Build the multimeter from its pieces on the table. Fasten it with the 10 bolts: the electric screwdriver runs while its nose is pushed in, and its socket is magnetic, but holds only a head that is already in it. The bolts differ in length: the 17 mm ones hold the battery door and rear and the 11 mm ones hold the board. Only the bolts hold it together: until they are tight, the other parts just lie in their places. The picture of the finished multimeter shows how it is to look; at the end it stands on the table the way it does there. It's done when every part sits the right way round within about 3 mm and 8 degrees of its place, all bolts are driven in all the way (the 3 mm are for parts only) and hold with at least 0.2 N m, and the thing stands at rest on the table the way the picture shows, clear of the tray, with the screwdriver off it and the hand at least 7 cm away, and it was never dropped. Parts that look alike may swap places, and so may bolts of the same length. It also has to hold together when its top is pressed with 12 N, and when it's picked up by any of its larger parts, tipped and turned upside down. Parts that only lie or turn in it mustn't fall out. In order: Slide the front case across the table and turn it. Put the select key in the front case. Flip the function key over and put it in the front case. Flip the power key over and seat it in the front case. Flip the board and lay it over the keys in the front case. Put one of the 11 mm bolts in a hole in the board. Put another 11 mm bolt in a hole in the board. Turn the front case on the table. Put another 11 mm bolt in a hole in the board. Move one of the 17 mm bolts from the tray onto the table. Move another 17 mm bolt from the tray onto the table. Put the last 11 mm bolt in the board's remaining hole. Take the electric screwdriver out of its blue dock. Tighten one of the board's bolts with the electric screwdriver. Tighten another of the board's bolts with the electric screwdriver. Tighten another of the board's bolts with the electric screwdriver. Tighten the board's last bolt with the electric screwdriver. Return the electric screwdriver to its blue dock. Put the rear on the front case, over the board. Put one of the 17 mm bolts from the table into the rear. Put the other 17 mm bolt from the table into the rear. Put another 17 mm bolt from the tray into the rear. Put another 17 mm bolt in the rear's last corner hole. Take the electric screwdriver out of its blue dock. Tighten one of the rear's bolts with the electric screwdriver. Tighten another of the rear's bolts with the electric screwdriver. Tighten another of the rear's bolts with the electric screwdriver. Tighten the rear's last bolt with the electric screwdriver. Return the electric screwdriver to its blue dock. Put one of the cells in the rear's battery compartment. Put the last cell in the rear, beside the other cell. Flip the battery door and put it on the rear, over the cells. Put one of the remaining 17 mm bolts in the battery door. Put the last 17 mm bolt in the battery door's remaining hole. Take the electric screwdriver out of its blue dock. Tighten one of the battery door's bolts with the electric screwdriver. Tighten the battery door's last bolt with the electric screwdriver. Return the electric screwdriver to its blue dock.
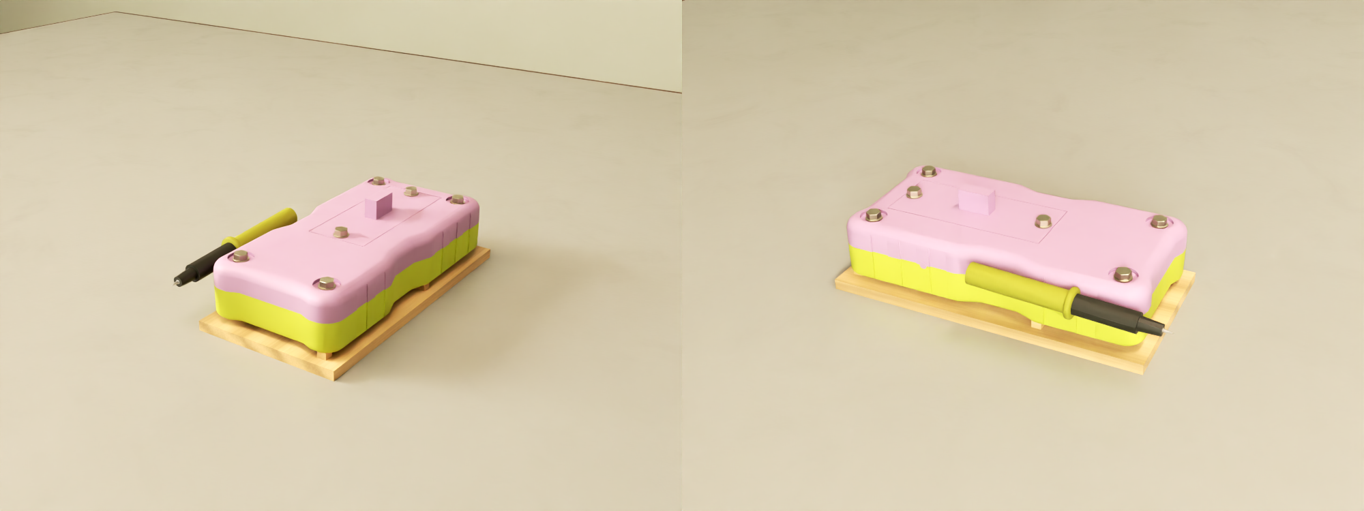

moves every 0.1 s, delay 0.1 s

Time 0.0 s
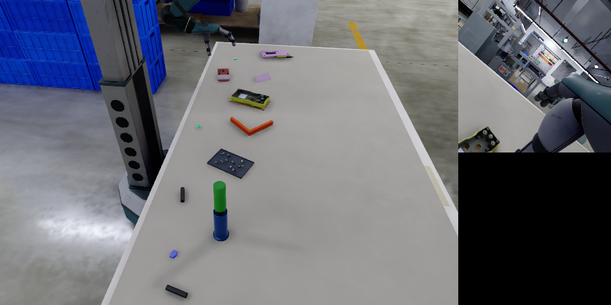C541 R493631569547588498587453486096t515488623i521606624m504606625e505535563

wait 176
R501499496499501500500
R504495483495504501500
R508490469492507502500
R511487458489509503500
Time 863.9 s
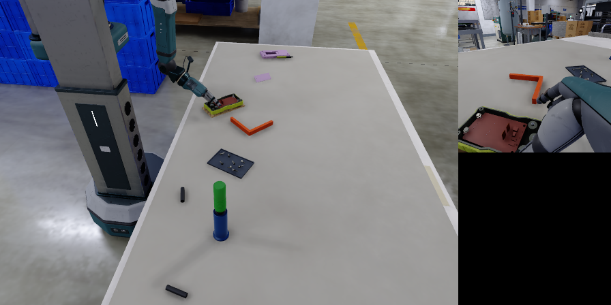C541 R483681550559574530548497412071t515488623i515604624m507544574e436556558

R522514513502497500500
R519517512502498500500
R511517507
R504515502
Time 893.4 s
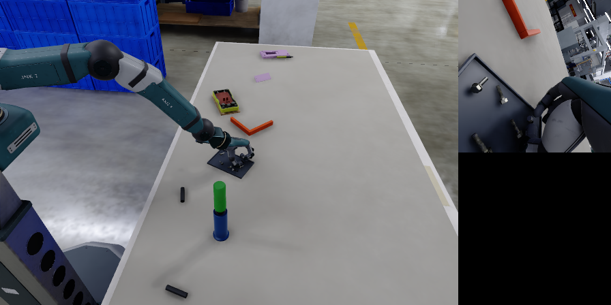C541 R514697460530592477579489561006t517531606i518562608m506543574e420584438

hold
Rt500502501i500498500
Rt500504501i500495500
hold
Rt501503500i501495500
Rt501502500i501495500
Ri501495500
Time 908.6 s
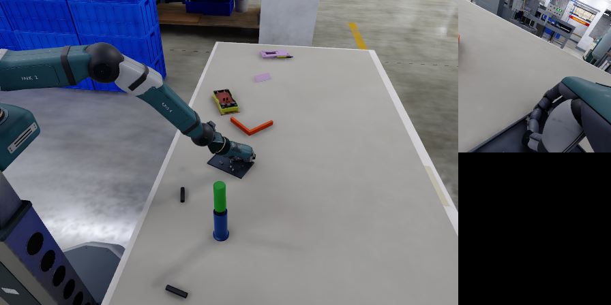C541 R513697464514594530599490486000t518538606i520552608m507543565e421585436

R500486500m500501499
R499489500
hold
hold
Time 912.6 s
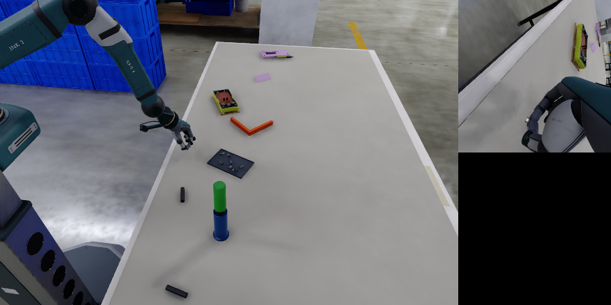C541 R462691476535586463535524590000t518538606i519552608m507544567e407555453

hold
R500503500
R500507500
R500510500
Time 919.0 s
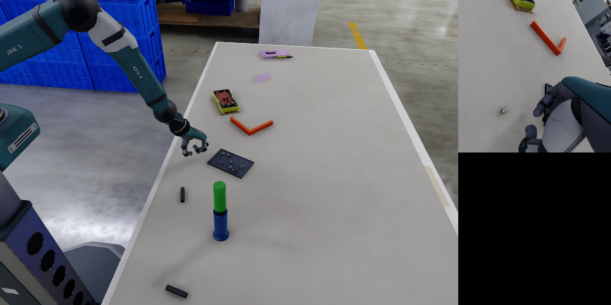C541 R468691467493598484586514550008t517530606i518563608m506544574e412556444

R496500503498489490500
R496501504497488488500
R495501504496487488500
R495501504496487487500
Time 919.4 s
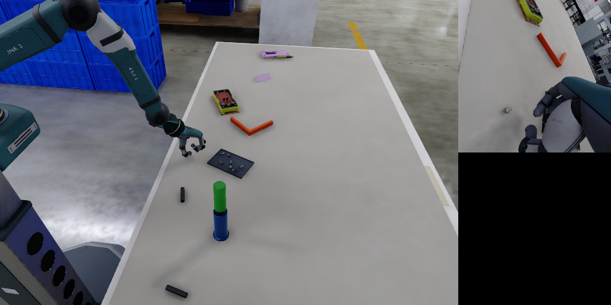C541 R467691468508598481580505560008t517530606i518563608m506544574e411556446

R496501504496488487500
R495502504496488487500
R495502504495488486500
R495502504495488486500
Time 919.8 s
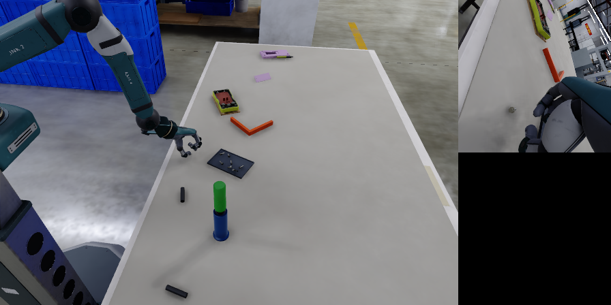C541 R466691470529593478568496573008t517530606i518563608m506544574e411558448

R496502504495489486500t500502499i500498499m500500499
R496502504494490486500t501505498i501496498m500500497
R496503504494490486500t501505498i501495498m500500497
R496502504494490485500t500499501i499501501m500500502
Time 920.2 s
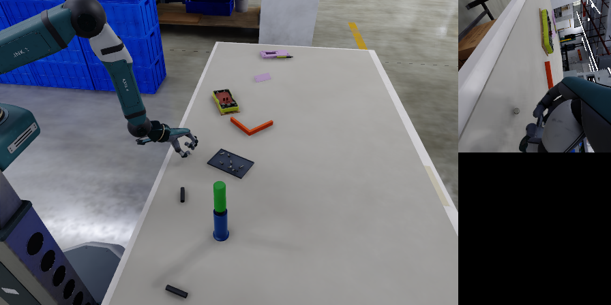C541 R465692471551583478554490584005t517532606i518561607m506544573e411562450

R496502503494491485500i499503502m500500502
R496502503494491485500m500500502
R496503503493492484500
R496503504493492484500
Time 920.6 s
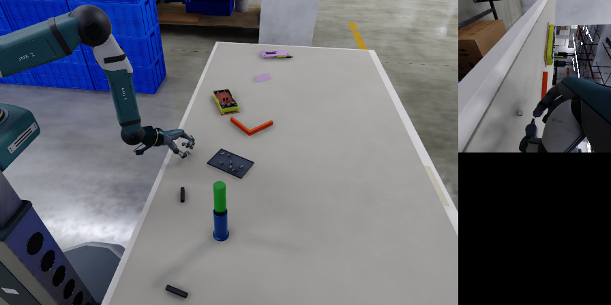C541 R464692473572566479538488592006t517532606i518562608m506543574e412568453

R497503504493493484500
R497503503494494485500
R497506502495495488500
R498508502496497492500
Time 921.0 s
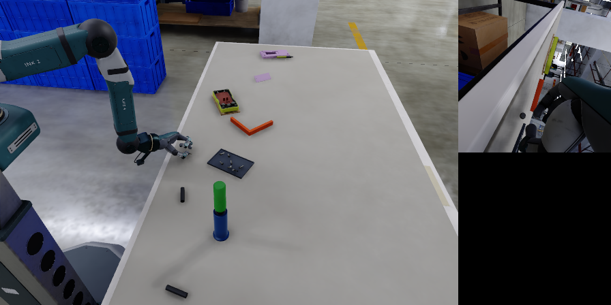C541 R464693474586547481526490596006t517532606i518563608m506543574e413577455

R499509502498498496500
R499508503
R500505504
R500502504500499500500
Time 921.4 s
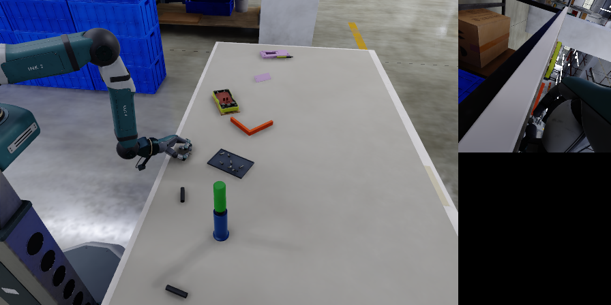C541 R464695475589542482523492597006t517532606i518563608m506543574e413584457

R499501504
R500500504
R500499502
R501497500
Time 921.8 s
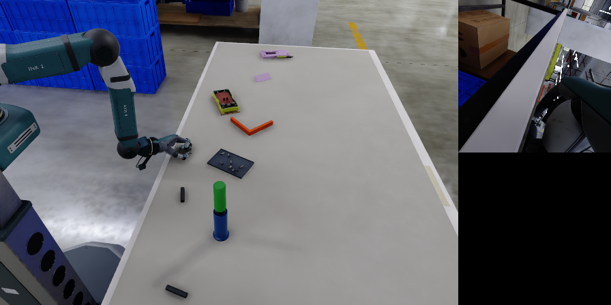C541 R464696477589542483522492597007t517531606i518563608m506543574e413584457

hold
hold
hold
hold
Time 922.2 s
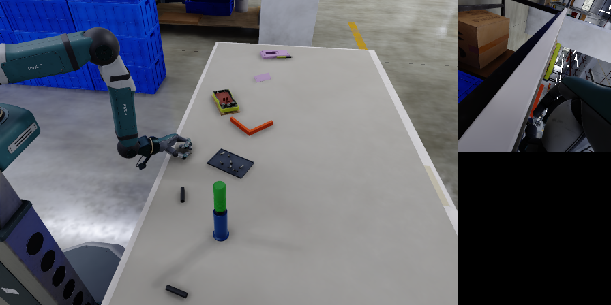C541 R464695477589542483522492597007t517531607i518563608m506543574e413583457

hold
R500501500
R500503500
R500504500
hold
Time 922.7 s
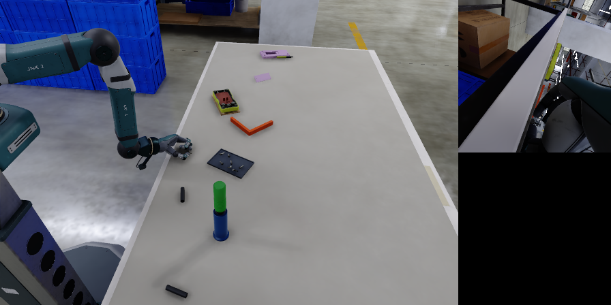C541 R464696477589542483522492597007t517531606i518563608m506543574e413584457

hold
R500501500t502500500
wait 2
Rt502502501i500498500
Rt502505500i501495500
hold
Ri501495500
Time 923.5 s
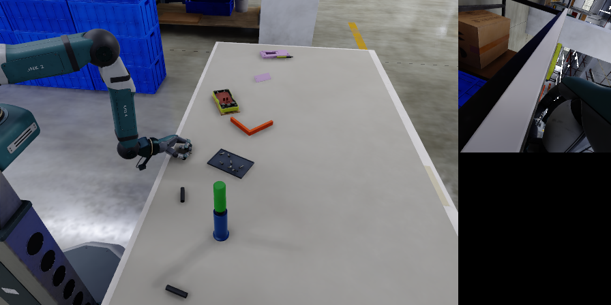C541 R464696476589542483522492597004t516533606i518561608m506543574e413584457

Ri500495500
Rt501502500i500495500
Rt501498500i500499499
Rt501500499i500498498m500500499
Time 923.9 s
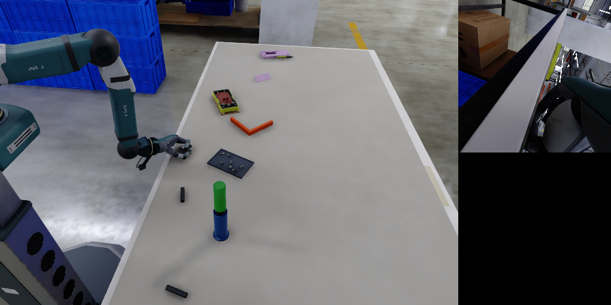C541 R464696477589542483522492597000t516536606i518556609m506543574e413584457

Rt502502498i501497497m500500497
hold
Rt501503499m500500497
Ri500497500m500500497
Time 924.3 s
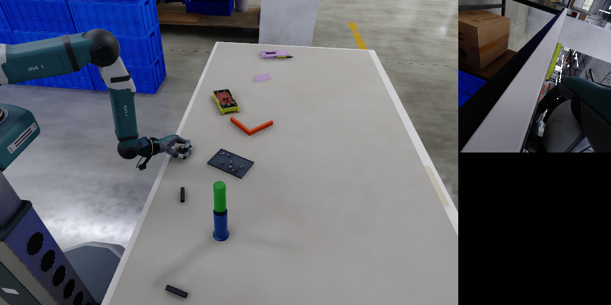C541 R464696477589542483522492597000t517536605i519554607m506544571e413584457

Rm500500497
Ri500497499m500500497
Rt501502499m500500497
Rm500500497
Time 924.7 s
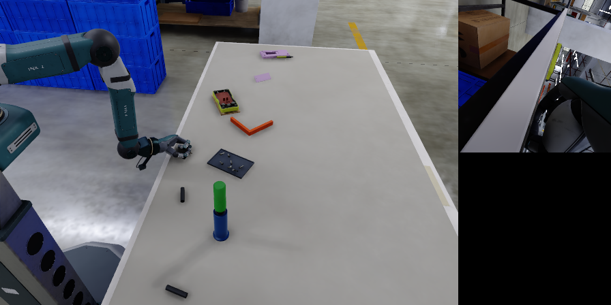C541 R464696477589542483522492597000t517537605i519553607m506544568e413584457

Rt501502500m500501498
hold
hold
Ri501497500
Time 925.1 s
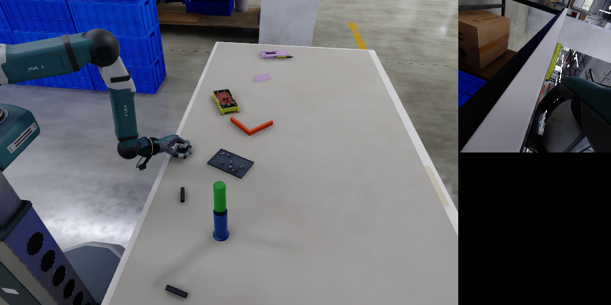C541 R464696477589542483522492597000t517538605i519553607m507544565e413584457

Ri501497499
Rt501502499
Ri500496499m500500499
hold
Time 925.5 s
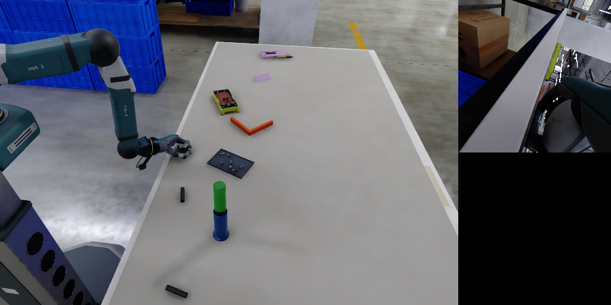C541 R464696477589542483522492597000t518538605i520553607m507545565e413584457

R500500500i500497499
R500493500
R500486500501500501500
R500483500504502505500t500503499
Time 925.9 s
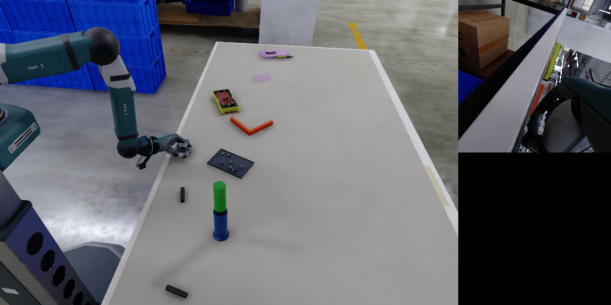C541 R464695477589542483522492597000t518537606i519552607m507545564e413583457

R501486500507504510500m500500501
R501491499509506513500
R501495499510506513500
R501496500510507514500
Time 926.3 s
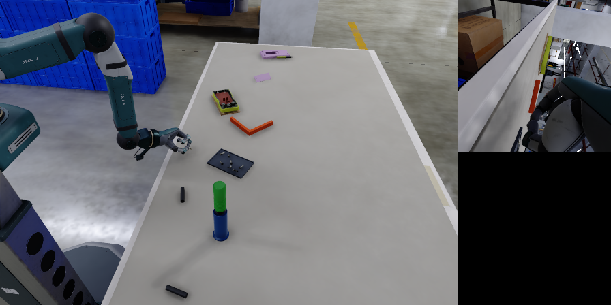C541 R463690476581556483530485594000t517538606i519552607m507544565e412574456

R501496500509507514500
R501496500509508514500
R501497500510509514500
R501497499510509514500
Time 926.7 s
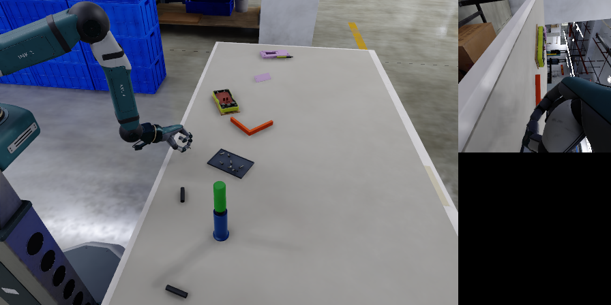C541 R463689476567573484543480588000t517538606i519552607m507544565e411567454

R501497499509509513500
R501497499508509513500
R501497500509510513500
R501497500509511513500
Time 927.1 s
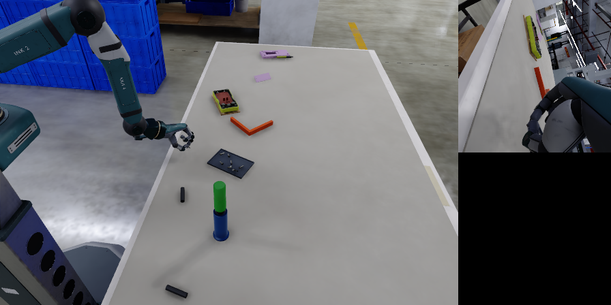C541 R463689476549586487559478578000t517538606i519552607m507544565e410561453

R501498499508511513500
R501497499508511512500
R501497499508511512500
R501498499507511512500
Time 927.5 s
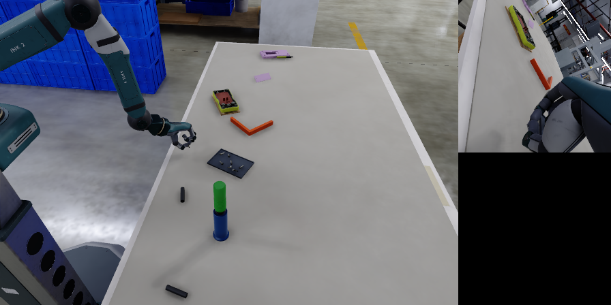C541 R463688476532595492574481565000t517538606i519552607m507544565e409557451

R502498499507512512500
R502498499507513512500
R501498499507512512500
R501498500506511510500
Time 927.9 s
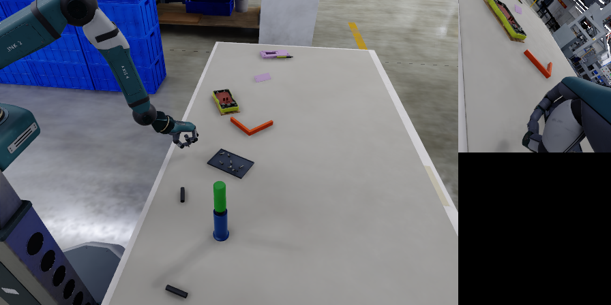C541 R462688476514599498586489549000t517538606i519552607m507544565e409554449

R501498500504509507500
R500499499502505504500
hold
hold
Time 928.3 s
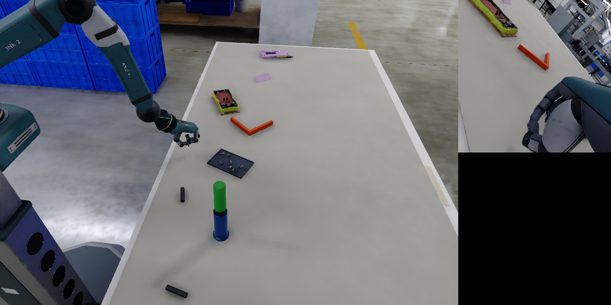C541 R462687476505600503592495539000t517538606i519552607m507544565e408553448

hold
R500501500500500500500
hold
R500497501m500500501
R501483503t500502499i500498499m500500502
R503473509500499500500i500499500
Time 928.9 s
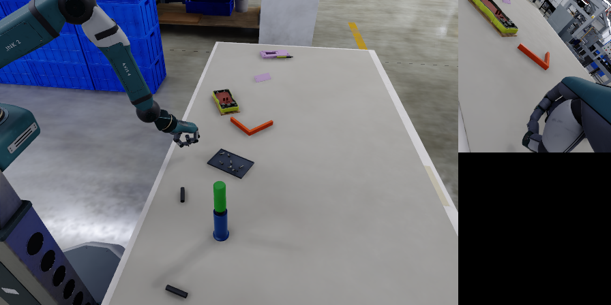C541 R462687476505600503592495539000t517538606i519552607m507544565e408553448

R510478525499496501500t500501500m500499503
R516490541499494502500
R519498550499493502500m500500503
R519499551499493502500
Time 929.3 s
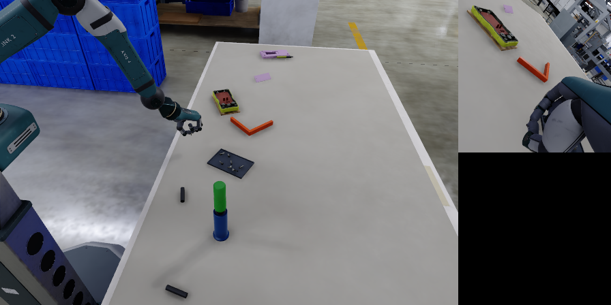C541 R466679485503600502590496544000t517538606i519552608m507543568e405549451

R518499551499493502500m500500502
R518499551499494502500
R518500551499495502500i500499500m500500502
R517500551499495502500
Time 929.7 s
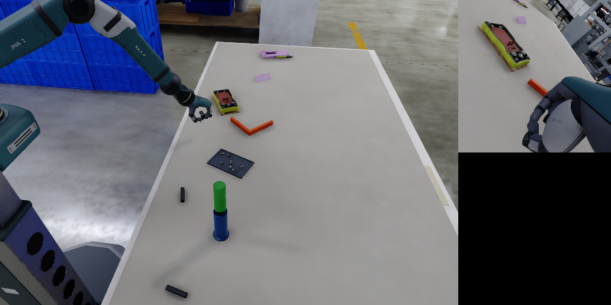C541 R473679504500600500586500551000t517538606i519552608m507543570e405557459

R517499551499495501500
R517499550499495501500
R517500548499496501500
R515501541500497501500
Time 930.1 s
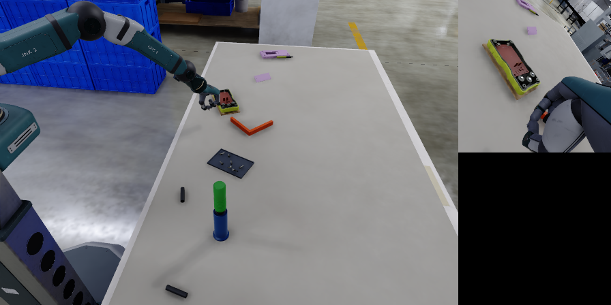C541 R482679527496600498581504558000t517538606i519552608m507544571e405572467

R508500525500498500500
hold
hold
R500500500t501500500i500499499
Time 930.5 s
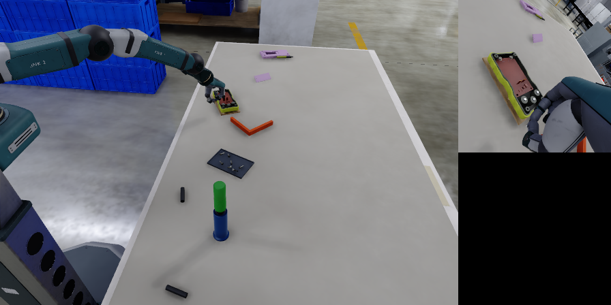C541 R486679538495600497579506561000t517538606i519552608m507544571e405586470

hold
hold
B506500500
B519500500
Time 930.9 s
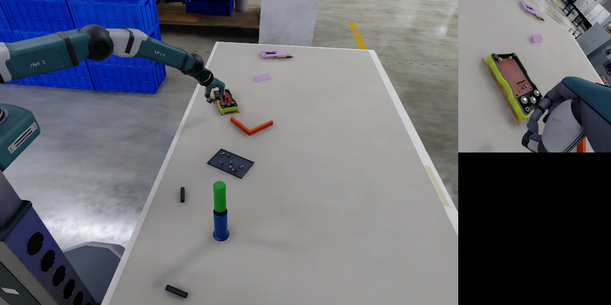C541 R486679538495600497579506561000t518537606i519552608m507544571e405586470

Rt499500500 B536500501
R500503504 B548500502
R499502503 B552500502
B548500501
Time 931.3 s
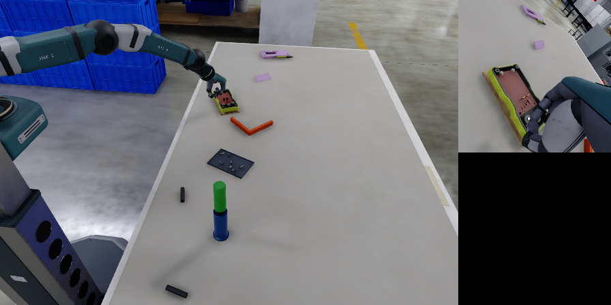C541 R487679548495600497579505561000t517537606i519552608m507544571e406586483

B538500501
R500499498 B522500501
hold
R501498497
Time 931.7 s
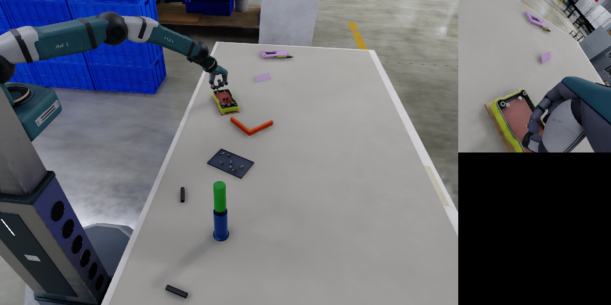C541 R489679567495600497579506561000t517537606i519552608m507544572e409586499

hold
hold
hold
hold
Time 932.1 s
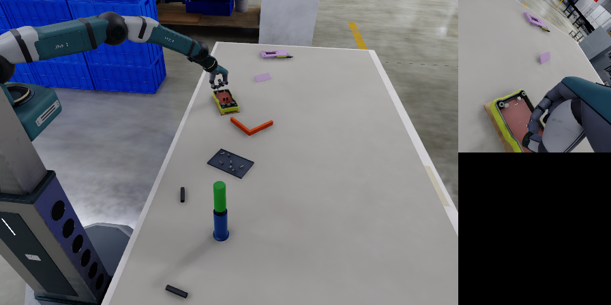C541 R489679567495600497579505561000t517537606i519552608m507544572e409586499

hold
hold
hold
hold
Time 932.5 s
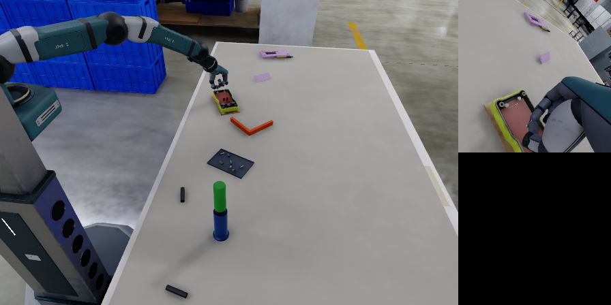C541 R489679567495600497579505561000t517537606i519552608m507544572e409586499

R500501500
R501509498
R501517497
R501515497
hold
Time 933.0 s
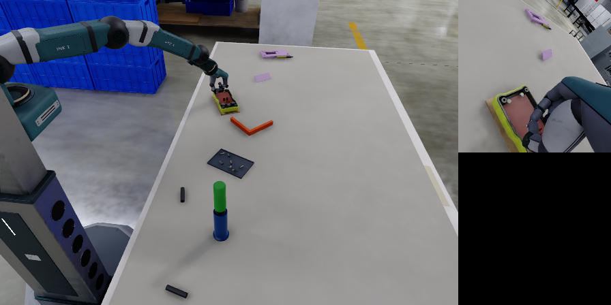C541 R489683566495600497579506561000t517537606i519552608m507544572e409589498

hold
hold
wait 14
R501500496500501500500t501501500
R506502484500503500500
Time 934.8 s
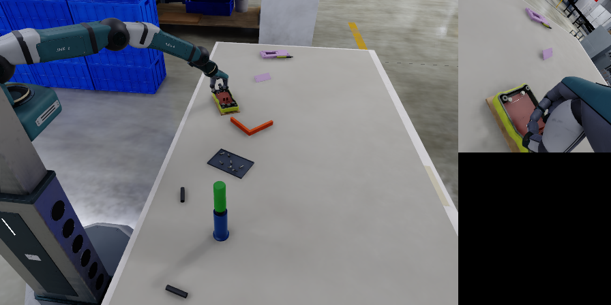C541 R490684566496600497579505561000t517537606i519552608m507544572e409591498

R510505474500504500500t501501499
R510509472500504500500
R507510479500503500500
R504506489500502500500
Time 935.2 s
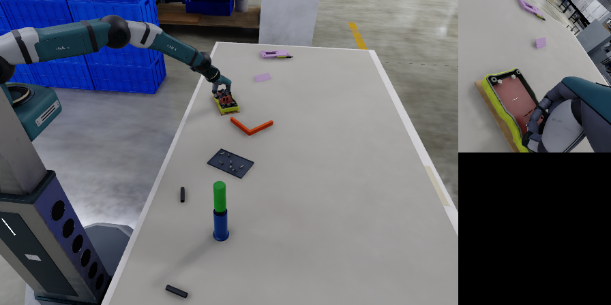C541 R493686558495600497582505558000t518537606i519552608m507544572e411587495

hold
hold
hold
Rt500501500
hold
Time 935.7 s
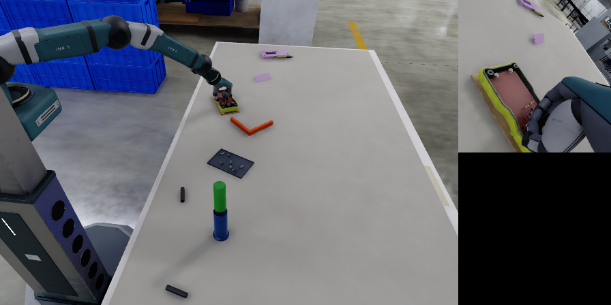C541 R494688555495600498583505556000t518537606i519552608m507544572e412588494

R500500500
hold
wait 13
R500503499
R500507498
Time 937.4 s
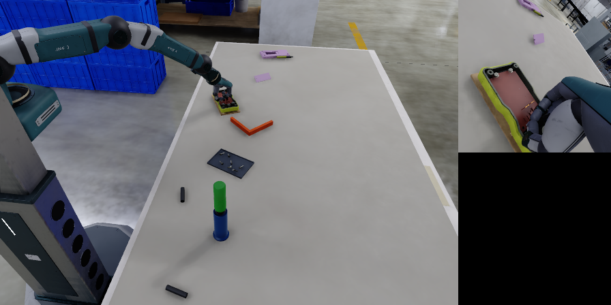C541 R494688555495600497583505556000t518537606i519552608m507544572e412588494

R500506499
R500503500
hold
hold
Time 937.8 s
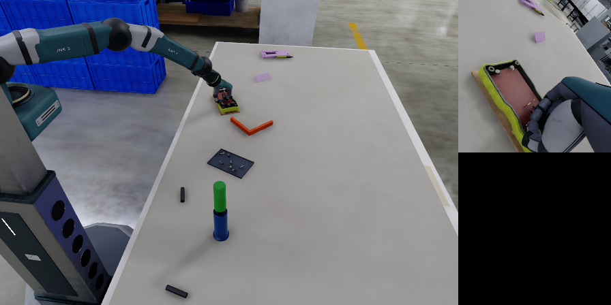C541 R494690555495600497583505556000t518537606i519552608m507544572e412589494

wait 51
R500500501
hold
hold
hold
hold
hold
hold
R500502500
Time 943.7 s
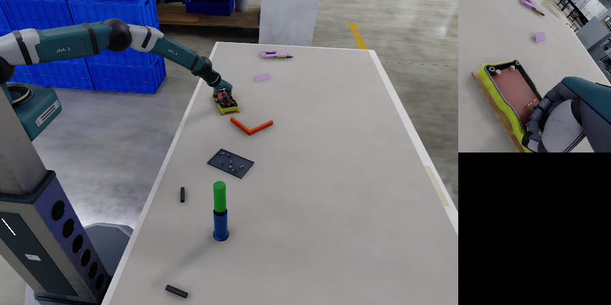C541 R494690555495600497583505556000t518537606i519552608m507544572e412590494

R500504500
R500504500
hold
hold
